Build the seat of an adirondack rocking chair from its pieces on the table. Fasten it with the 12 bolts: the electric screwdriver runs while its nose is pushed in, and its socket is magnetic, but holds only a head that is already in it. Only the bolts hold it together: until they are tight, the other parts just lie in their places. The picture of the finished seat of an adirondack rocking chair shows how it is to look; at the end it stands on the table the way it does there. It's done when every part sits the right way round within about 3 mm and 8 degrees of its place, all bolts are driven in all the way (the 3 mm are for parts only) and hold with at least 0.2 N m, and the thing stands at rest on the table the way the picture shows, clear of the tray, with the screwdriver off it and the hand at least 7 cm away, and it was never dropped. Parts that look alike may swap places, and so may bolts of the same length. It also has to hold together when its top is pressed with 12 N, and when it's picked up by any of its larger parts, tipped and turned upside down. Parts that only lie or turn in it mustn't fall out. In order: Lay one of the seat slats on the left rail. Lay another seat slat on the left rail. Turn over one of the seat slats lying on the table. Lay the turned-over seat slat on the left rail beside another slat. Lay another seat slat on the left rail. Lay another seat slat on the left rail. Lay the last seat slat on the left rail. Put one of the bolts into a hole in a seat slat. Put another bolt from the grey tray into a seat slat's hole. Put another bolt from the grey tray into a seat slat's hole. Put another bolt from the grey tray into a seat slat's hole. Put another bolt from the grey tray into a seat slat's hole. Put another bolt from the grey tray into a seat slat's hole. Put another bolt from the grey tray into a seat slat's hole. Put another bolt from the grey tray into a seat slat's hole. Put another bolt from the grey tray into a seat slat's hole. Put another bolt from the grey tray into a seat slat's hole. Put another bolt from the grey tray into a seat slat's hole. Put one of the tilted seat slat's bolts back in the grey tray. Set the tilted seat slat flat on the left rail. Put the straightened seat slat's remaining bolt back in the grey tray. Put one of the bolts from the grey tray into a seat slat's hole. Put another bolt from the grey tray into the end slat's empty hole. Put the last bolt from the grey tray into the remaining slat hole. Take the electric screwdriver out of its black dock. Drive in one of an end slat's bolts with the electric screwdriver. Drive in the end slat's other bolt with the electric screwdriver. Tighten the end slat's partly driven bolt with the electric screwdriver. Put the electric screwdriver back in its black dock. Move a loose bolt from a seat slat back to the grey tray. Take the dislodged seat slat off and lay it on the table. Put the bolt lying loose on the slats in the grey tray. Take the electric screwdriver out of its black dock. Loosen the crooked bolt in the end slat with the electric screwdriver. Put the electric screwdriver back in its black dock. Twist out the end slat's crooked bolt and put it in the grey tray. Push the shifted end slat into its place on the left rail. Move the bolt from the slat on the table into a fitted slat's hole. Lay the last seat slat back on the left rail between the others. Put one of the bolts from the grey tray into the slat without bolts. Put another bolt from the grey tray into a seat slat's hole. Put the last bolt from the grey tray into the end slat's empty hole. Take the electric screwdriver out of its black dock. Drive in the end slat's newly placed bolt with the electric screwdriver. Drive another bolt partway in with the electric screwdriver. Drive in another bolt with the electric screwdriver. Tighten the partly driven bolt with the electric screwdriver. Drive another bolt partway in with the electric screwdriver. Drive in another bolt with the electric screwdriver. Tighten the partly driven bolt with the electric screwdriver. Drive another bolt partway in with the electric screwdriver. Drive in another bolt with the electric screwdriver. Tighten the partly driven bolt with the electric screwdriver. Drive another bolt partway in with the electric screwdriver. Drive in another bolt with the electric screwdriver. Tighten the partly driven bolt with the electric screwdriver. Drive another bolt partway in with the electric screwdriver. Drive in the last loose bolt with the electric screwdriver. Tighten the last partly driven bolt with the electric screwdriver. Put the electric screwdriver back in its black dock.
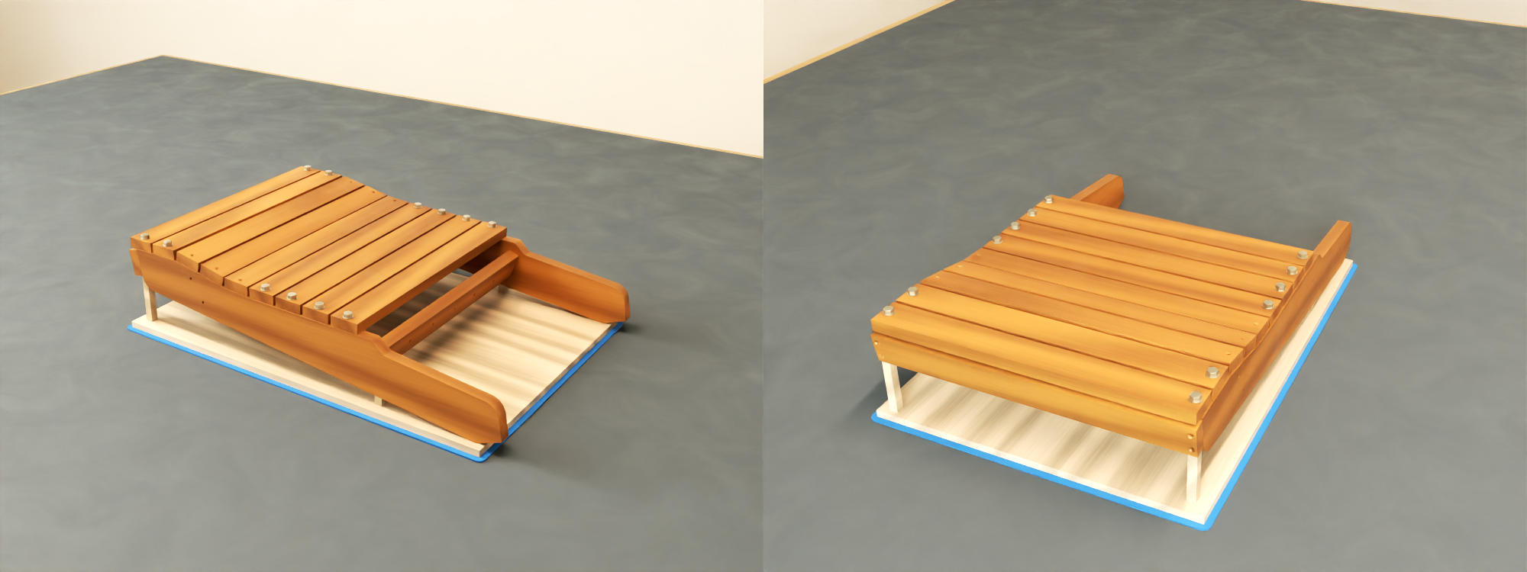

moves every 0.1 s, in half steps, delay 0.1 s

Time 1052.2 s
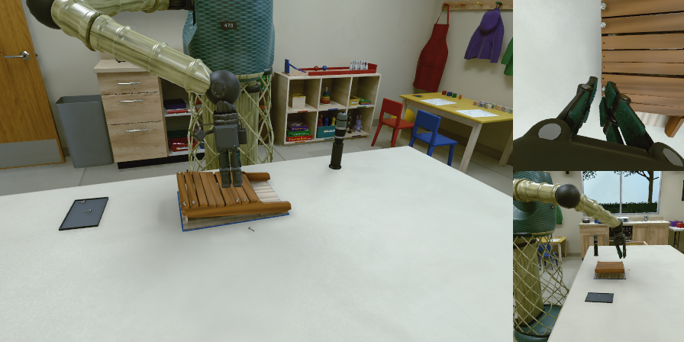C526 R485595436509598483495518598016e372494477

R515496487501436512500
R515496487501436512500
R517496487501436512500e529488490
R517496487501436512500
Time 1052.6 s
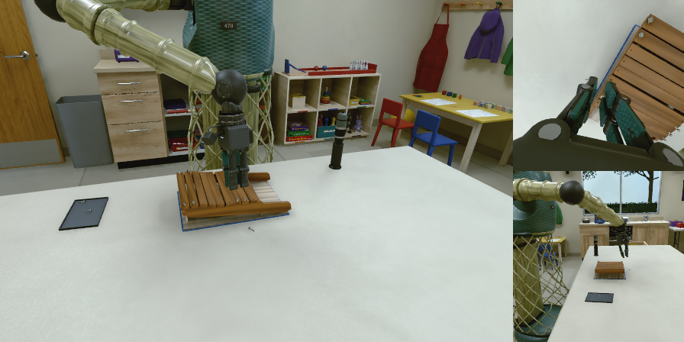C526 R488594433507599487449515585016e378490475

R515498487501434510500
R515498487501434510500
R515498487500436508500
R517496487502434508500e526500494
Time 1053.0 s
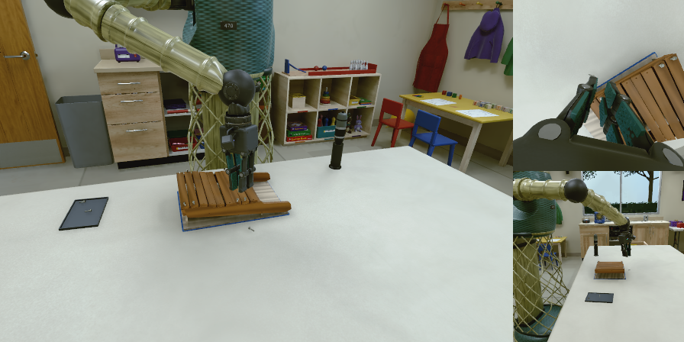C526 R492594431505599491414509550016e385487473

R515496485502434508500
R515500487502436508500
R515500487502436506500
R517502487502434506500
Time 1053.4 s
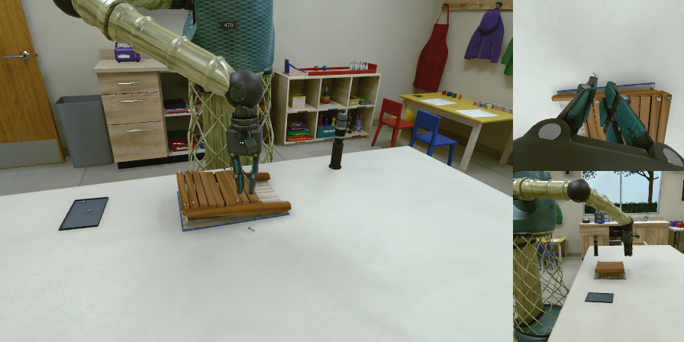C526 R495593428503600495401504510016e391487472

R515502487504434506500
R515508487504436504500
R515512487504440504500
R513526491502454502500
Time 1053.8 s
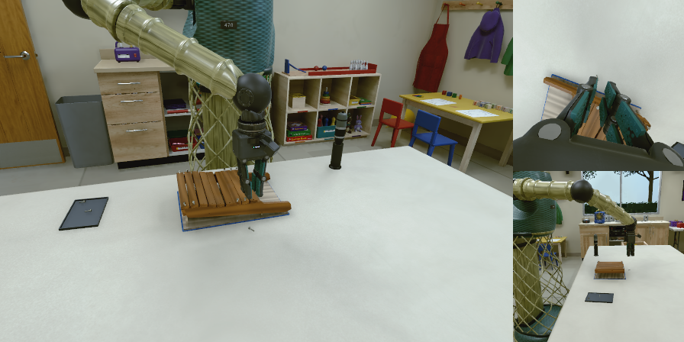C526 R498595424501600499410500457016e397488471

R510548495502474502500e522538501
R504570498
R502582498
R502578498498500498500
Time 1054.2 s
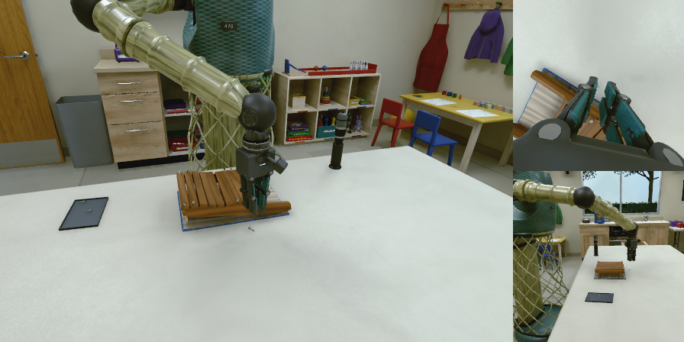C526 R500606423500600501418500442016e402495471

R500562500
R498538500
R498516502
hold
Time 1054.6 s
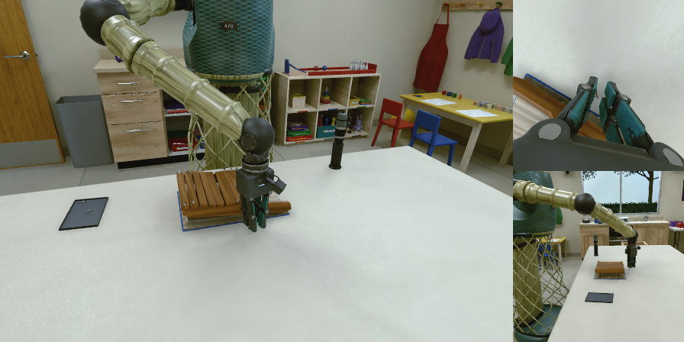C526 R500618423500600500418500442016e406503472

R502498500
hold
hold
hold
hold
